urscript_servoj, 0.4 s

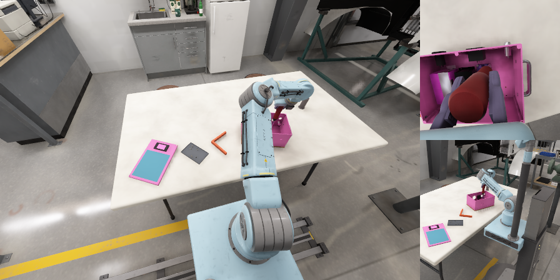R joints 12 71 -66 73 68 77 88, 613 -437 969, 42 -10 -90, -28 -96 -2, 34. Torso joints 584. Base. Camera 13 166 1566, 61 -16 -78, -25 -97 0
servoj([0.2139, 1.2343, -1.1502, 1.2823, 1.1806, 1.3354, 1.5351])
rq_move(134)
set_torso([0.584])
set_base([0.000, 0.000, 0.0000])

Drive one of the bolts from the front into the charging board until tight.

servoj([0.1980, 1.2312, -1.1526, 1.2981, 1.1864, 1.3220, 1.5362])
rq_move(254)
set_base([0.000, 0.000, -0.0001])
